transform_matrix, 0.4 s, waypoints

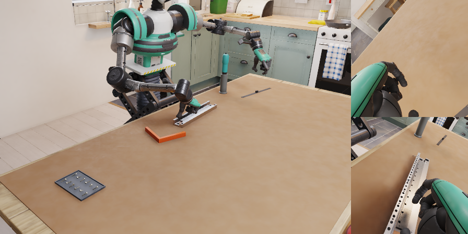R 438 -221 41, -30 3 -95, -5 100 5, 29, tips 16 16 107, 16 77 108, 6 44 65, -10 42 57, -22 41 52. L 515 337 135, 0 0 -100, -94 34 0, 28, tips 16 -17 107, 17 -77 108, 7 -44 74, -10 -40 66, -21 -39 60. Base. Camera 1334 -1307 658, -60 69 -41, 75 66 1
right matrix: -0.953 -0.049 -0.299 0.438 -0.061 0.998 0.032 -0.221 0.297 0.049 -0.954 0.041; gripper: 0.029; thumb: 0.016 0.016 0.107; index: 0.016 0.077 0.108; middle: 0.006 0.044 0.065; ring: -0.010 0.042 0.057; little: -0.022 0.041 0.052
left matrix: -0.339 -0.941 -0.001 0.515 -0.941 0.339 -0.003 0.337 0.003 0.000 -1.000 0.135; gripper: 0.028; thumb: 0.016 -0.017 0.107; index: 0.017 -0.077 0.108; middle: 0.007 -0.044 0.074; ring: -0.010 -0.040 0.066; little: -0.021 -0.039 0.060
base: 0.000 0.000 0.000

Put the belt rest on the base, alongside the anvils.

right matrix: -0.945 0.217 -0.245 0.455 0.209 0.976 0.059 -0.239 0.252 0.004 -0.968 0.071; thumb: 0.015 0.016 0.107; middle: 0.006 0.044 0.073; ring: -0.010 0.041 0.063; little: -0.022 0.040 0.057
left matrix: -0.595 -0.804 0.003 0.509 -0.804 0.595 -0.007 0.351 0.004 -0.007 -1.000 0.115; gripper: 0.025; thumb: 0.016 -0.020 0.107; index: 0.017 -0.074 0.107; middle: 0.006 -0.044 0.074; little: -0.021 -0.040 0.060
base: 0.000 0.001 0.000
